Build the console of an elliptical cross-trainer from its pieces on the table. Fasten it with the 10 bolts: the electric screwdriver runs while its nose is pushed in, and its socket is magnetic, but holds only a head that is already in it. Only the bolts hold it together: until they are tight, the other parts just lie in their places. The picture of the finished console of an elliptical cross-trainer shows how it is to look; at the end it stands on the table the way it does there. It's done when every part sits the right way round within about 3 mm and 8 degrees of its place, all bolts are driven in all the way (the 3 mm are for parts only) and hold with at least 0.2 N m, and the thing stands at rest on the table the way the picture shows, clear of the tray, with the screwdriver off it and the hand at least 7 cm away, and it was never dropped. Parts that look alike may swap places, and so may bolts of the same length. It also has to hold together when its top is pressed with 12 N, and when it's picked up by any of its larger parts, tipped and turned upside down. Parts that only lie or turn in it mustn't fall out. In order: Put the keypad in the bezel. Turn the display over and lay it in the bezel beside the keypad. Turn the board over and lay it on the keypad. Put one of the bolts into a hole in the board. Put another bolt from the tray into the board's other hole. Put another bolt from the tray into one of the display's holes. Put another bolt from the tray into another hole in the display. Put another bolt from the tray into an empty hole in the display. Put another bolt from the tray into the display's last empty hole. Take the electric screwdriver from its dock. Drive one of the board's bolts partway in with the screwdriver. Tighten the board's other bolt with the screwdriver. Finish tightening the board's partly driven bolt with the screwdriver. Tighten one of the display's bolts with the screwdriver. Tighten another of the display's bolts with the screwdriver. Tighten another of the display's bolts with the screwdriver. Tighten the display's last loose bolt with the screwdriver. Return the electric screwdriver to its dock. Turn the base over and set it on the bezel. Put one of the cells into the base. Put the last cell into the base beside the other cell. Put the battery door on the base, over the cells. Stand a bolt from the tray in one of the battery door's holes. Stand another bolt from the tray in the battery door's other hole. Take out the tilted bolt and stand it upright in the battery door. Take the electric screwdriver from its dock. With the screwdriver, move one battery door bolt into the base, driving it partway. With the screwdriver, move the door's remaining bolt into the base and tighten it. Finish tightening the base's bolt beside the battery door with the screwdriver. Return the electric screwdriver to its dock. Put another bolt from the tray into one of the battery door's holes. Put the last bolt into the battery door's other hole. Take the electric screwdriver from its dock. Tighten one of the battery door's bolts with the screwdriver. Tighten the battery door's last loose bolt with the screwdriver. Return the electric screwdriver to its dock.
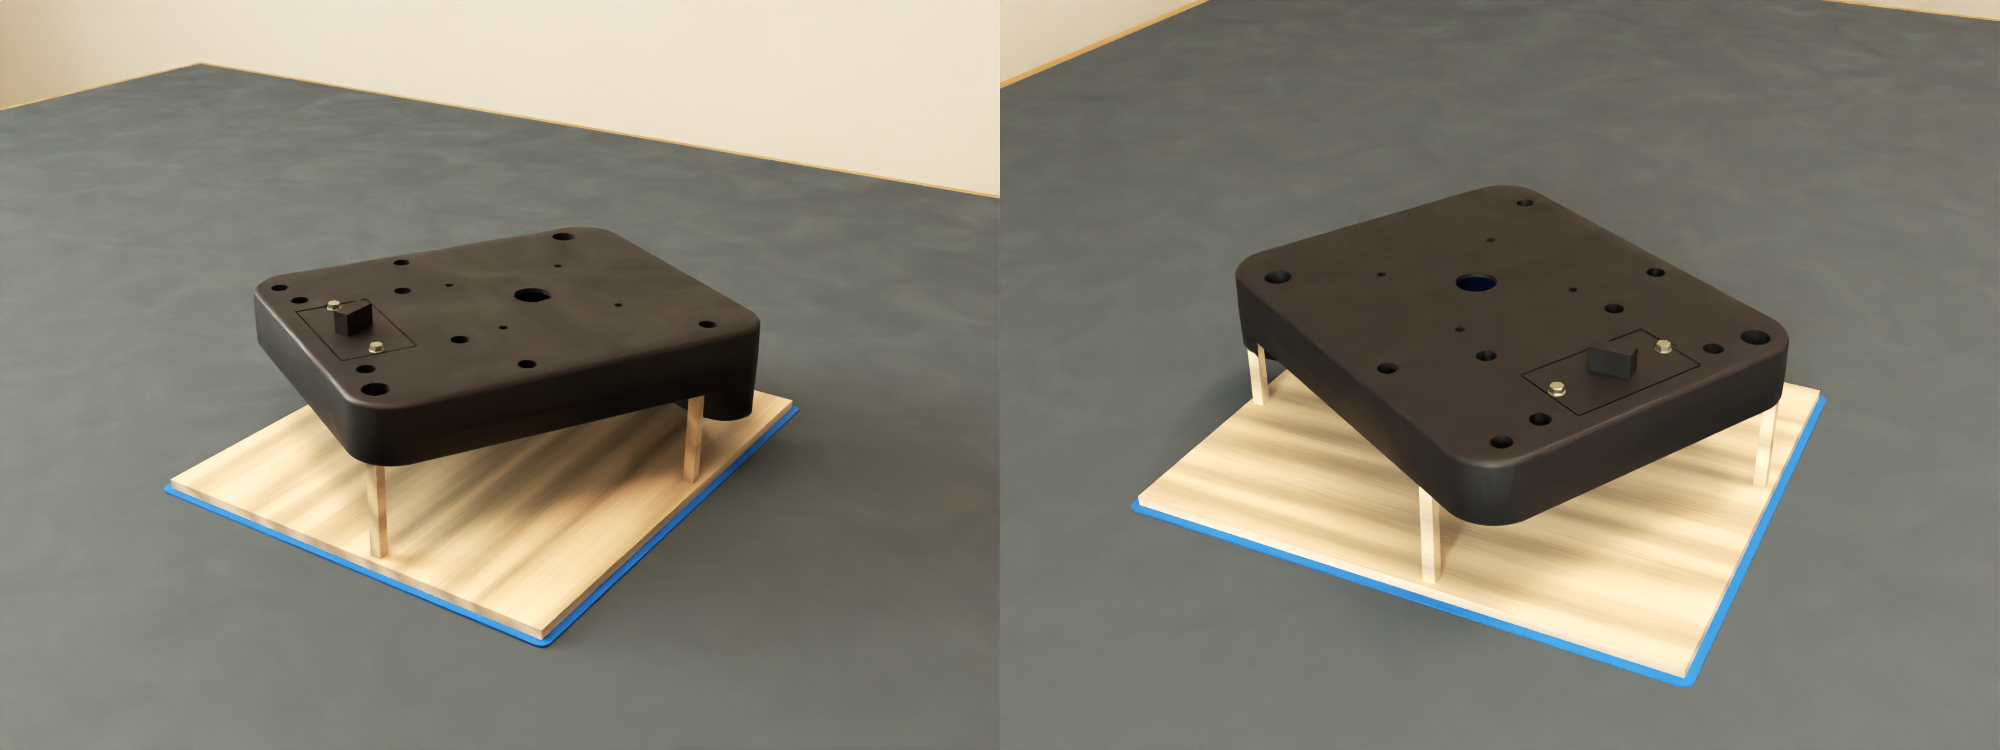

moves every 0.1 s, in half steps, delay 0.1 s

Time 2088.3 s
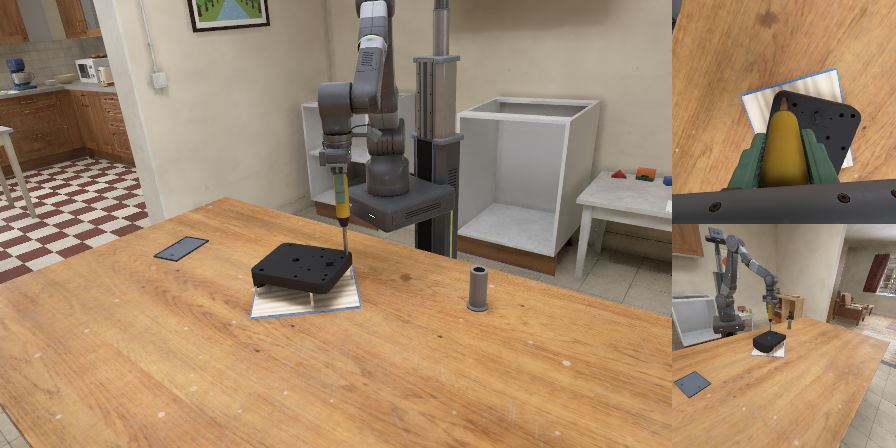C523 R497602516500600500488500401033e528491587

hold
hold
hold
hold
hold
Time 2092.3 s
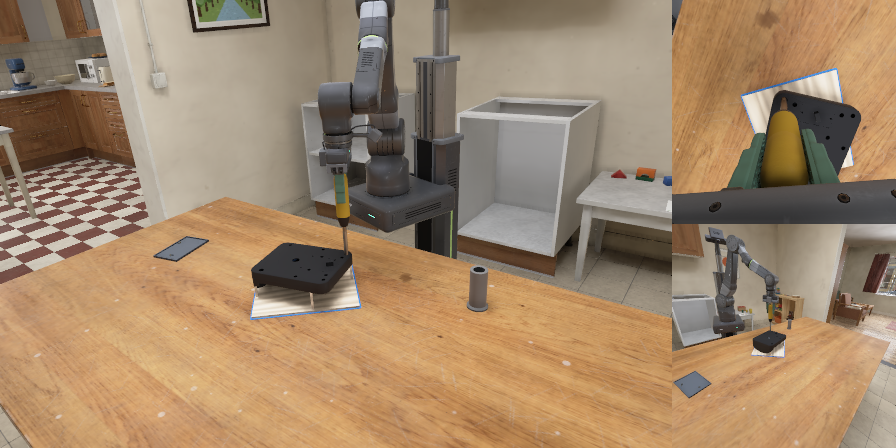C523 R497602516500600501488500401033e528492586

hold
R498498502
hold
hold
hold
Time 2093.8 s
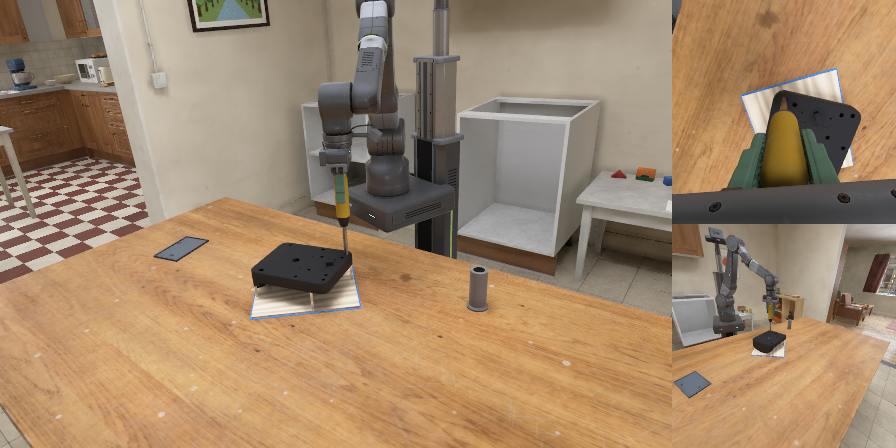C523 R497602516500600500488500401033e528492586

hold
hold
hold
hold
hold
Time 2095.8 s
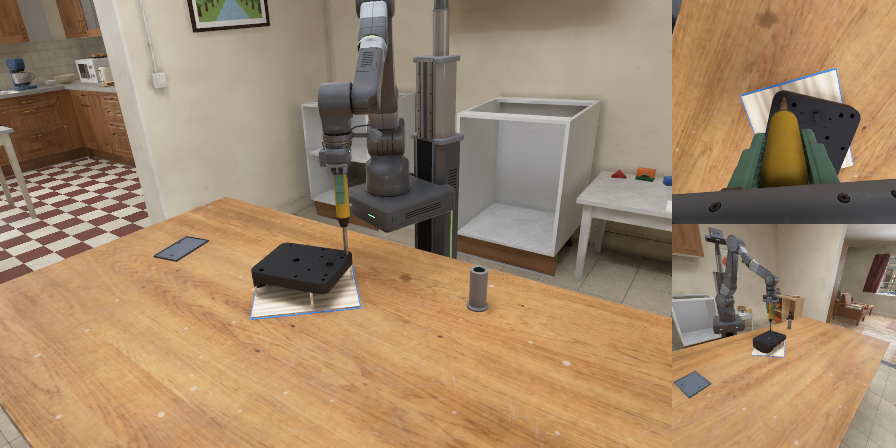C523 R497602516500600500488500401033e528492586

R499498508
R499500506
R502500502
R502498500
hold
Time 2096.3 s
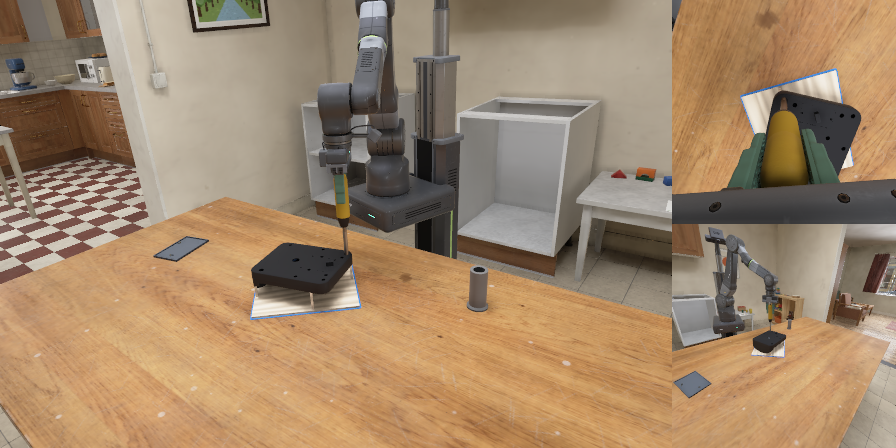C523 R497602516500600500488500401033e528491587

R500496502
hold
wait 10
R500502502
R500508502
R498508502
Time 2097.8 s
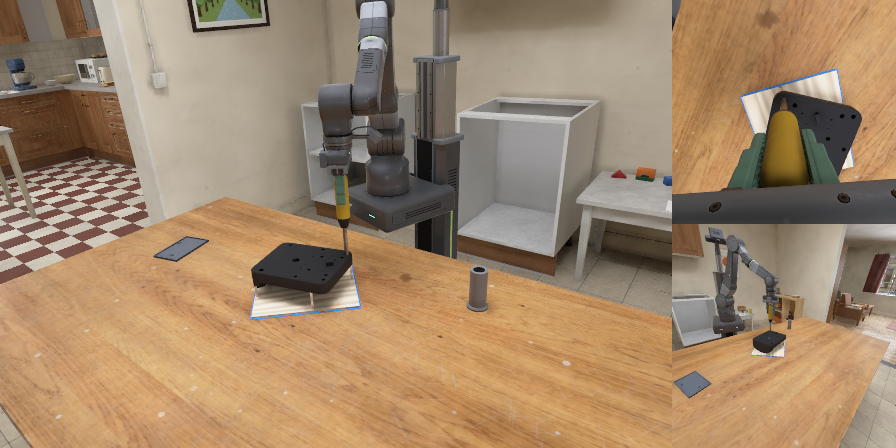C523 R497603516500600500488500401033e528492586

R498504502
R500502502
hold
hold
hold
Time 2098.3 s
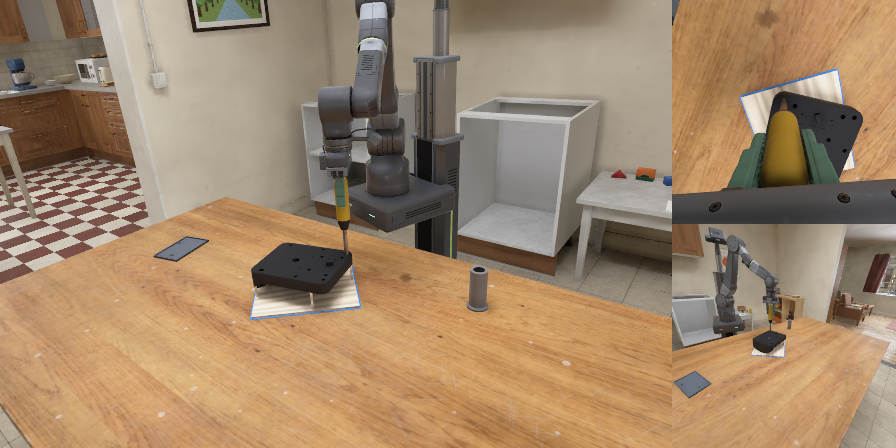C523 R497604516500600500488500401033e527492585

hold
hold
hold
hold
hold
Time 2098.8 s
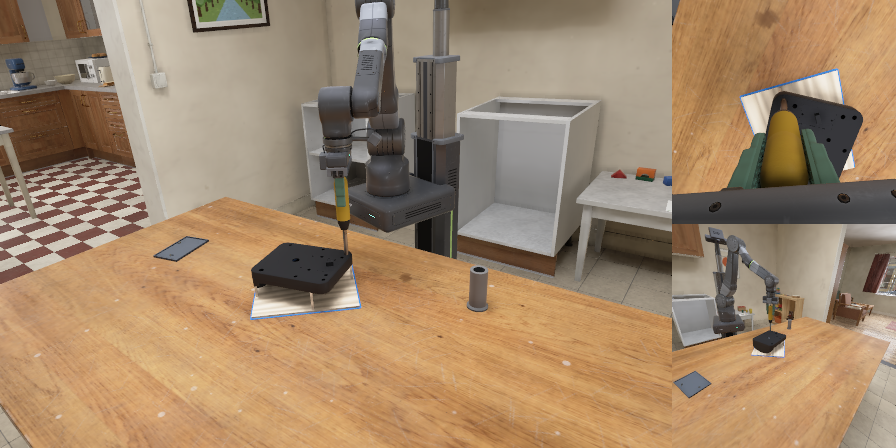C523 R497604516500600500488500401033e527492585

hold
hold
hold
hold
hold
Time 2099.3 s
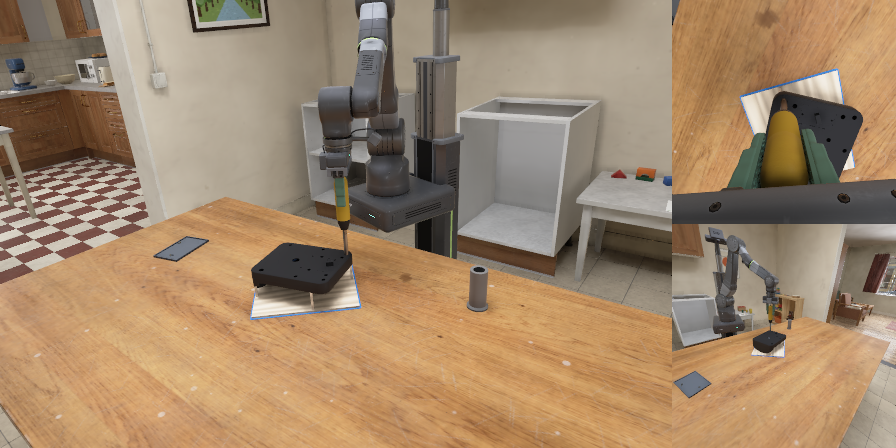C523 R497604516500600500488500401033e527492585

R500504502
hold
R500504502
R500506502
hold
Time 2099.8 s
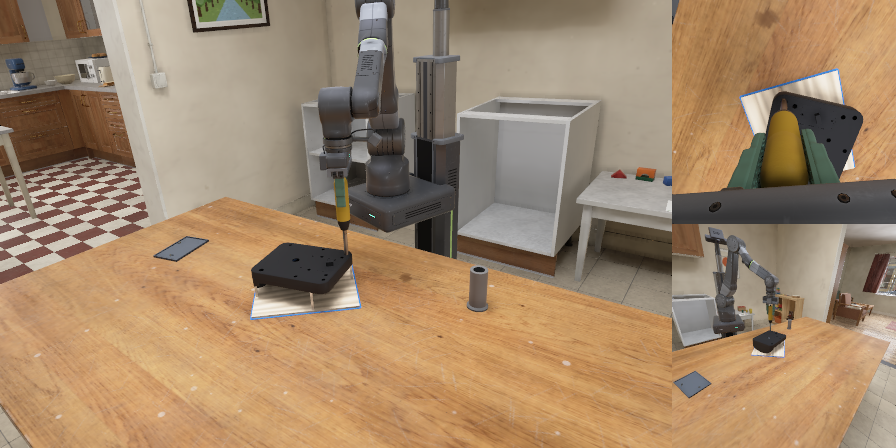C523 R497604516500600500488500401033e527492585

hold
R500504502
R500506502
R500506502
R500506502
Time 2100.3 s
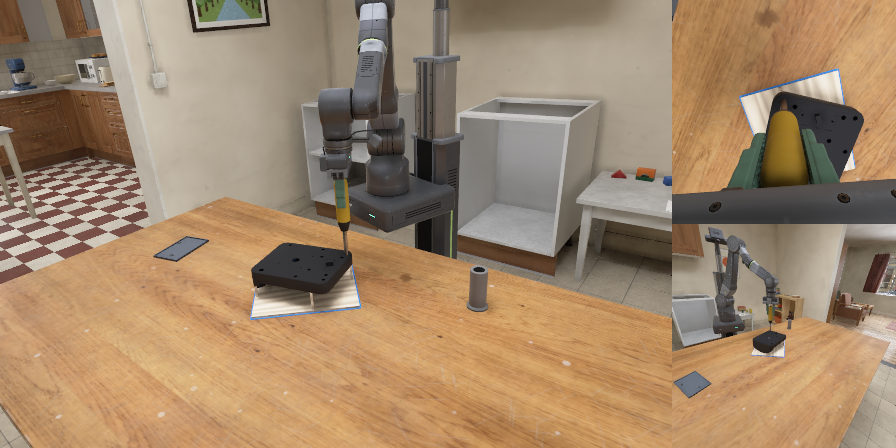C523 R497605516500600500488500401033e527492585

R500506502
R500506502
R500506502
R500508502
hold
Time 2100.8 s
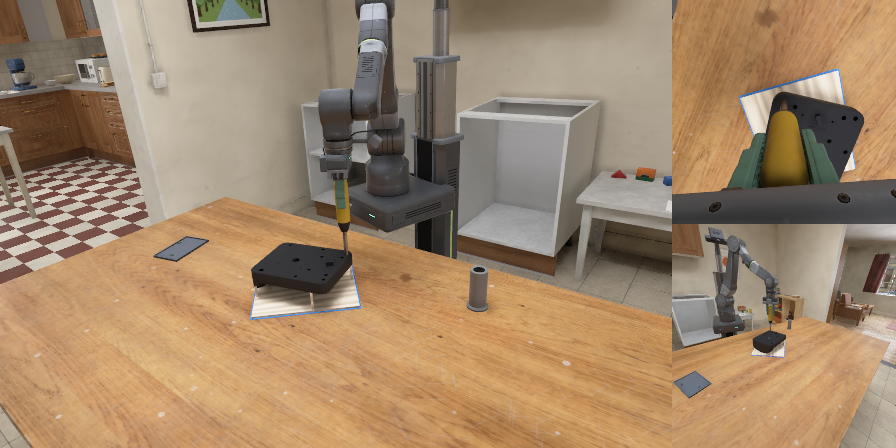C523 R497605516500600500488500401033e527492584

hold
hold
hold
R500508502
hold
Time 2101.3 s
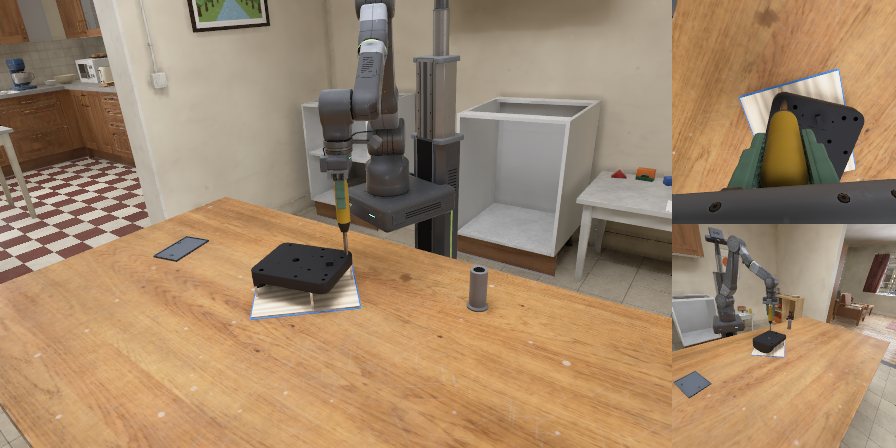C523 R497606516500600500488500401033e527492584

hold
hold
R500508502
hold
hold
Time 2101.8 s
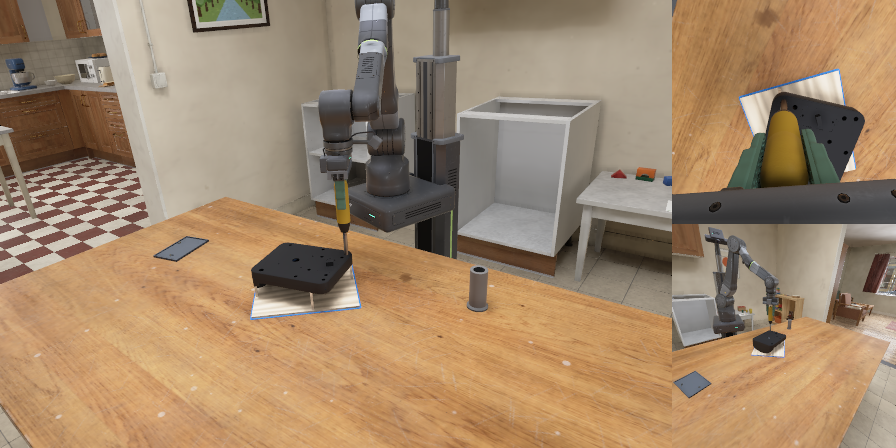C523 R497606516500600500488500401033e527493584

hold
hold
R500508502
hold
hold
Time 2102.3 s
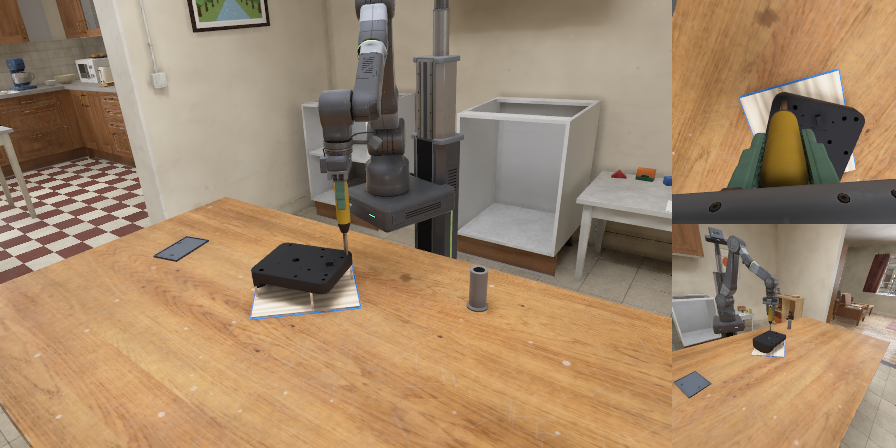C523 R497606516500600500488500401033e527493584

hold
R500508502
hold
hold
hold
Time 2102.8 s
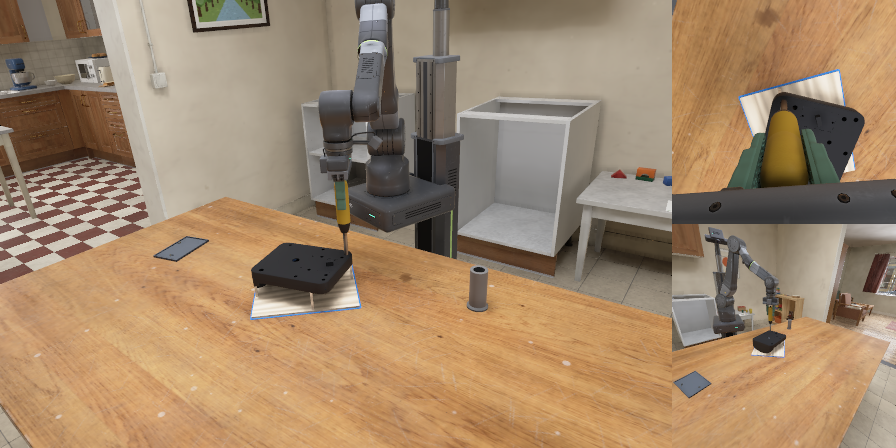C523 R497606516500600500489500401033e527493584

hold
hold
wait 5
R500506502498498500500
R498500500498496500500
R498496500498494500500
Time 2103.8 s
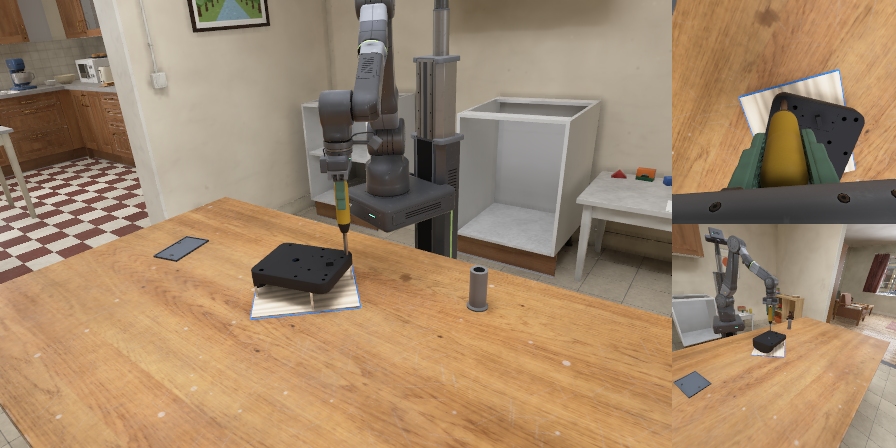C523 R497606516500600500489500401033e527493584

R500494500
R500494500
hold
R500494502498500500500
R500492502
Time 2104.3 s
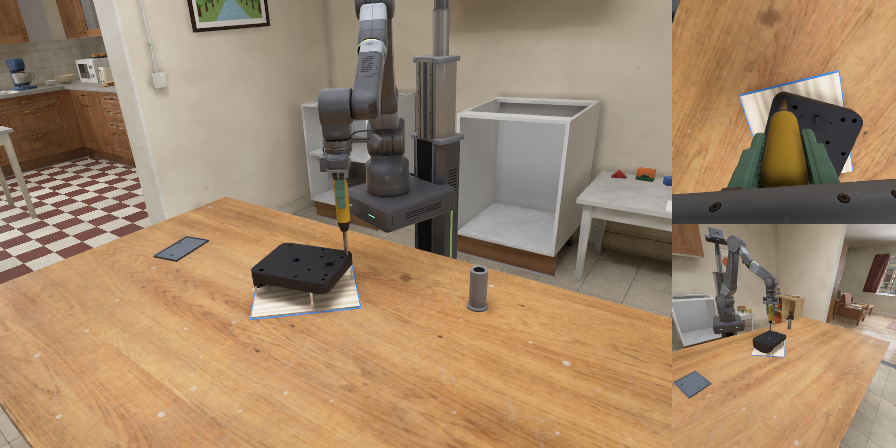C523 R497605516500600501491501400033e527492584

hold
R500490500
R500490500
R500490502
R500486502
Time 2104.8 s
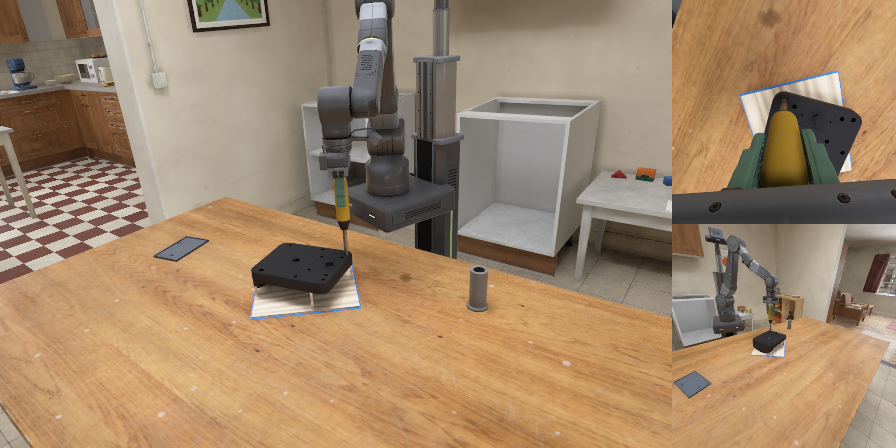C523 R497604516500600501491501400033e527492585

R500480502
R500476502
R502476502
R506478503
R508480503
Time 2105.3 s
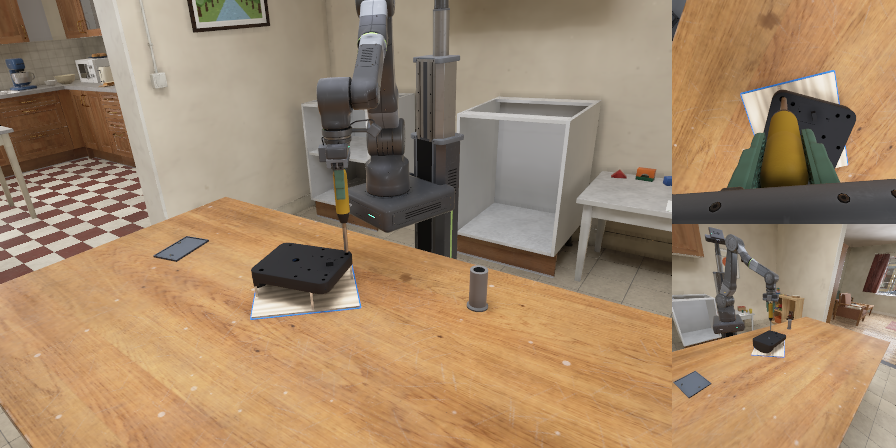C523 R497599516500600500491500400033e528491588

R506486503
hold
R502496502
hold
R500496502
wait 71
R500492502
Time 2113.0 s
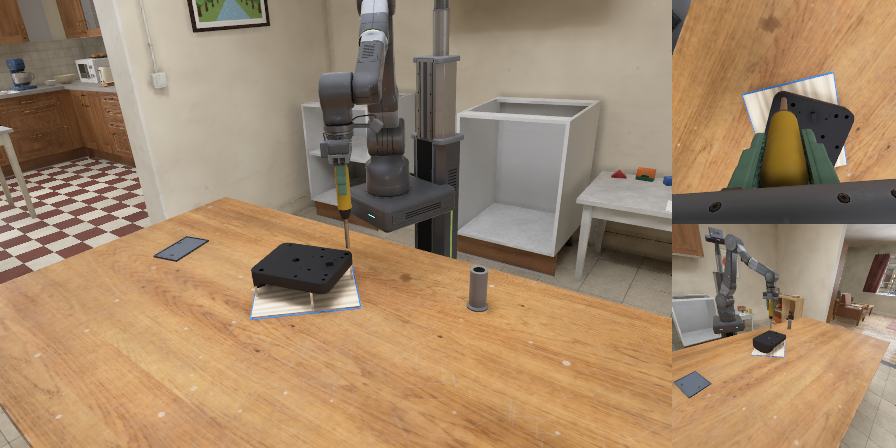C523 R498597516500600500491500400033e529490589

R500484502
R502478502
R504472503500498500500
R517468493
R544466478500498500500
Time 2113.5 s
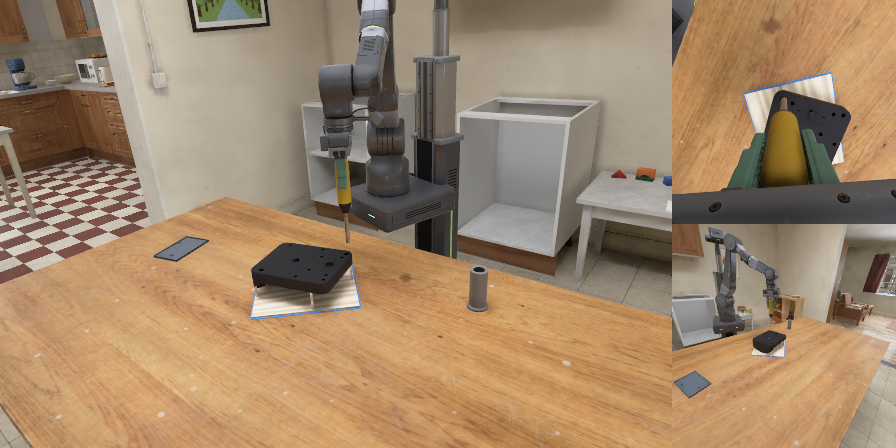C523 R499592515500600500492500400033e529490591

R568472466500496500500
R581480458500494500500
R588488457
R589492459498496500500
R589494461
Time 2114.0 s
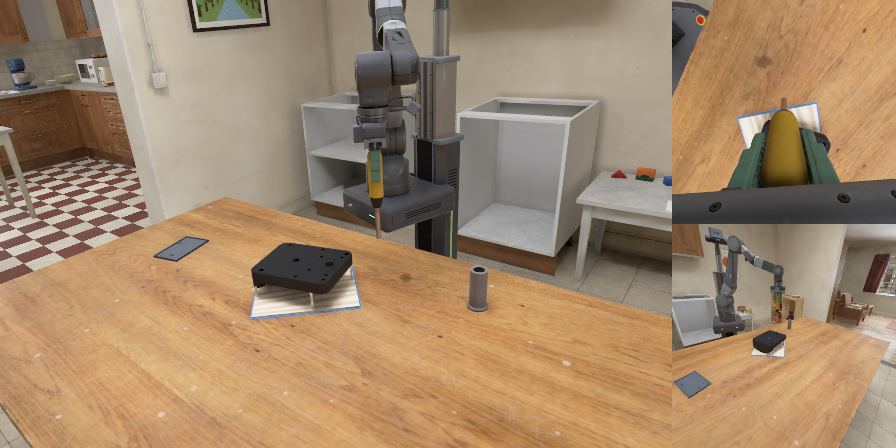C523 R520587505500600500496500400033e535491588

R585496460500496498500
R583500458500496498500
R584502456498496500500
R586502456498496500500
R588504457500496498500
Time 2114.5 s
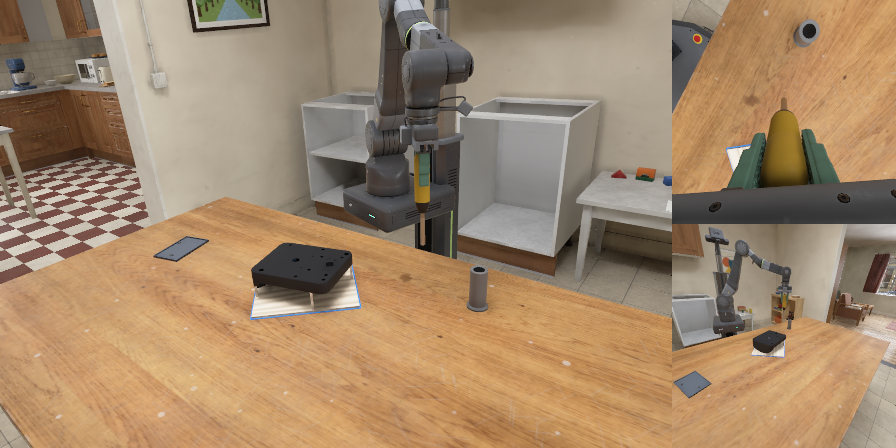C523 R544587492500600500500500400033e543494580

R586506456500496498500
R582506456498496500500
R571508462498496500500
R555510472
R537510483500498500500
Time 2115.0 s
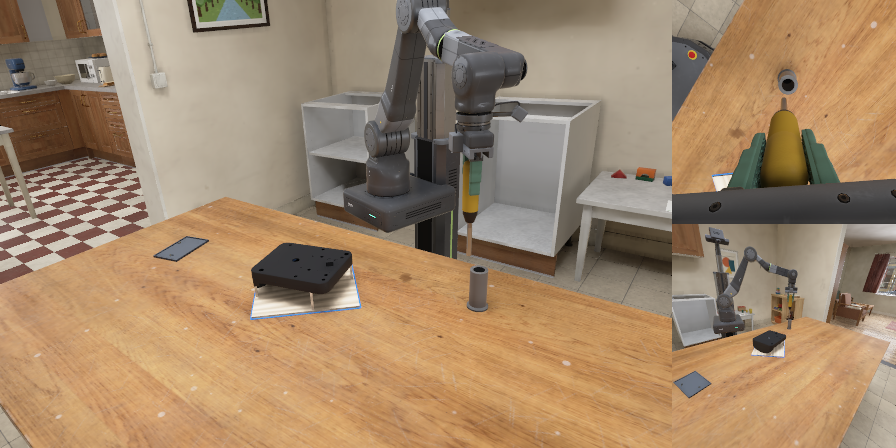C523 R566590481500600500503500400033e553502569

R519510493
R507506497
hold
hold
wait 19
R497512504
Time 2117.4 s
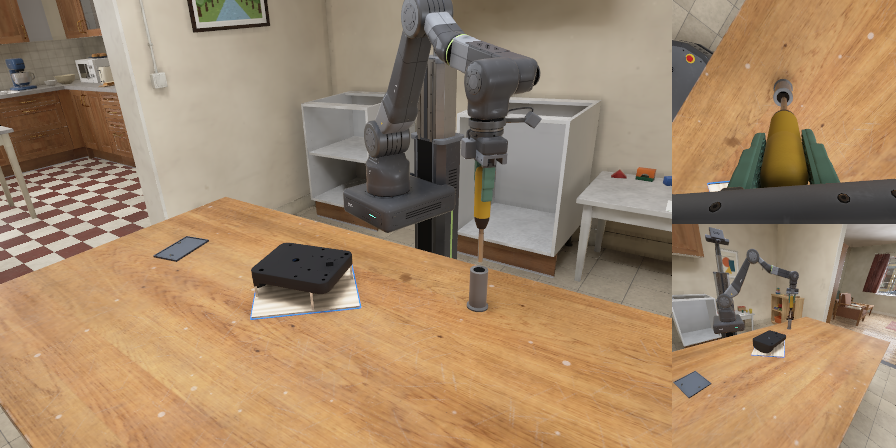C523 R570592479500600500504500400033e556504566

R495532505
R495554503
R496570499
R496572499
R498562502
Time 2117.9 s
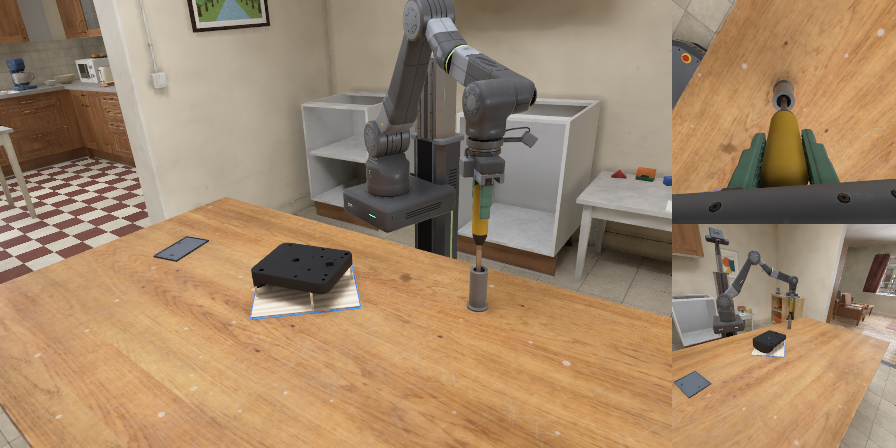C523 R569604479500600500504500400033e557507562

R499544504
R499530504
R499520504
R500516502
R500514502
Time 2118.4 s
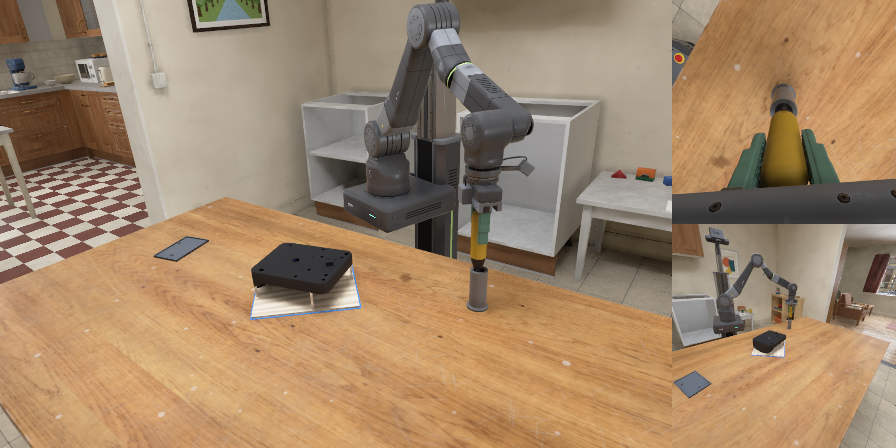C523 R569617479500600500504500400033e559511558

R500510502
R500512502
R500514502500498498500
hold
hold
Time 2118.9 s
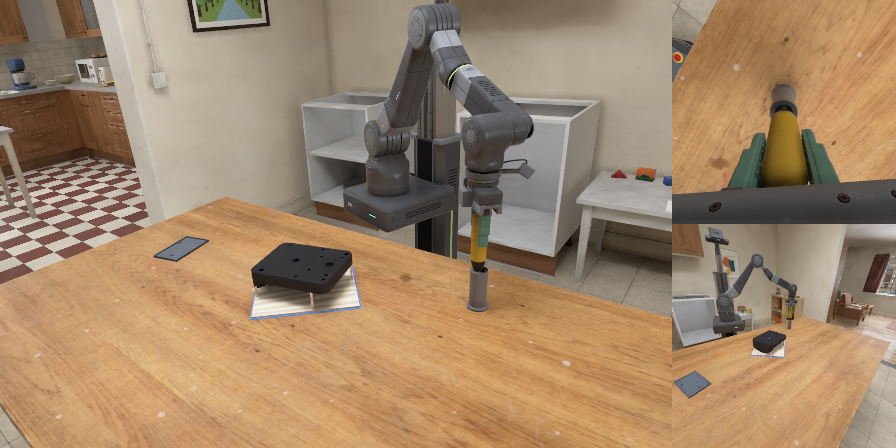C523 R569618479500600500504500400033e559511557

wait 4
R500512502
R500506502
R499496504
R499488504
R500480502
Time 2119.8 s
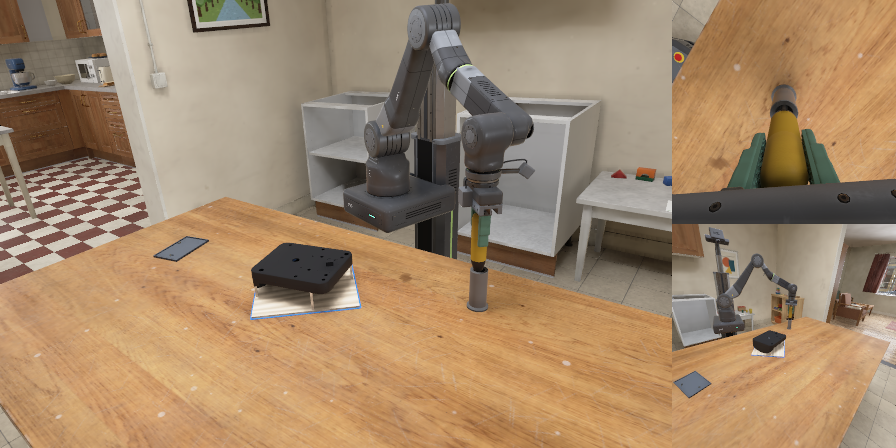C523 R570618479500600500505500400033e559511558

R498478502
R500482502
R500488502
hold
hold
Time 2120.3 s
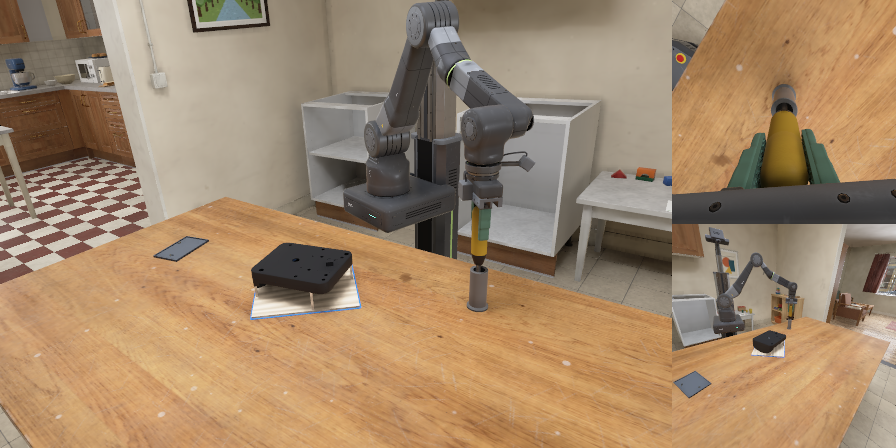C523 R570614479501600500505500400033e559510559

hold
R500496502
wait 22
R500498502
R502506502
R502516502
R500518502
R500516502
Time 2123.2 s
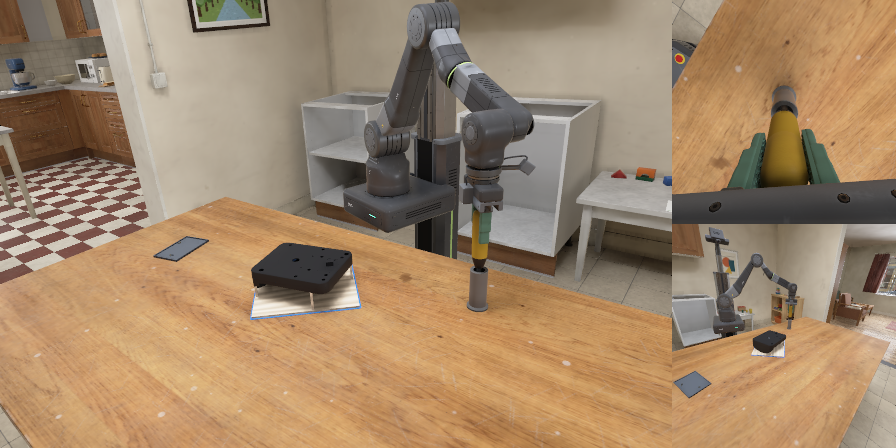C523 R570617479501600500505500400033e559510558

R500512502
R498510502
R498504502
hold
hold
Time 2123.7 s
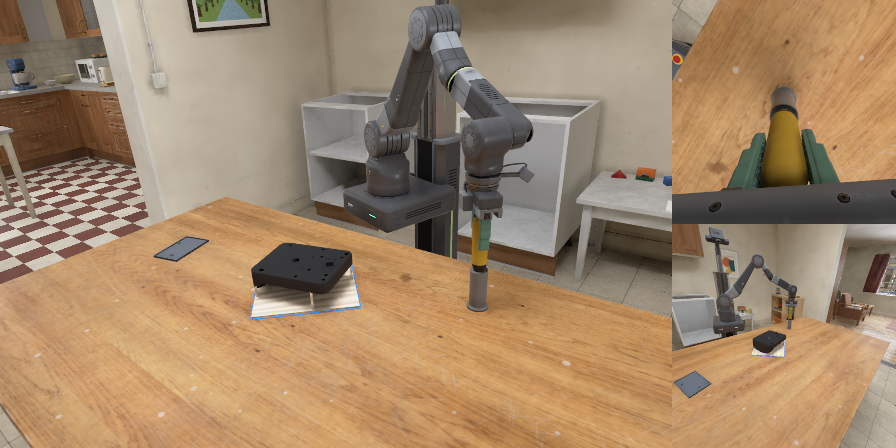C523 R570620479501600500505500400033e559512557

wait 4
R499498504500500500526
hold
hold
R498500502
hold
hold
